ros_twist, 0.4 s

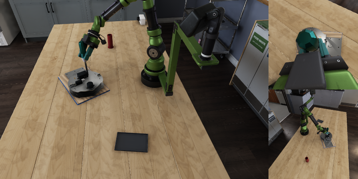R 418 -25 190, 49 50 -71, 71 -71 0, 38. Camera 250 957 765, -9 -75 -65, -99 13 0

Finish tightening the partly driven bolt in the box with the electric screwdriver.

twist: {linear: {x: -0.002, y: 0.001, z: -0.010}, angular: {x: 0.00, y: 0.00, z: 0.00}}
gripper: {position: 0.028}
